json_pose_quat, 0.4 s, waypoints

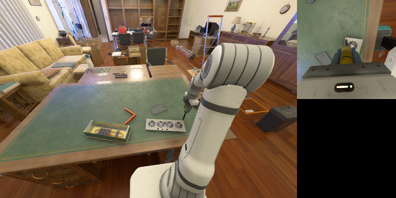R 463 -200 173, 1 1 -100, -100 -3 -1, 33. Base. Camera 7 140 709, 74 -9 -66, -12 -99 0
{"arm": {"position": [0.463, -0.200, 0.173], "rotation": [0.004, -0.717, 0.697, -0.001], "gripper": 0.033}, "base": [0.000, 0.000, 0.000]}

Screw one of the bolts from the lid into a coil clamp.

{"arm": {"position": [0.517, -0.056, 0.191], "rotation": [0.005, -0.831, 0.557, 0.002], "gripper": 0.000}}
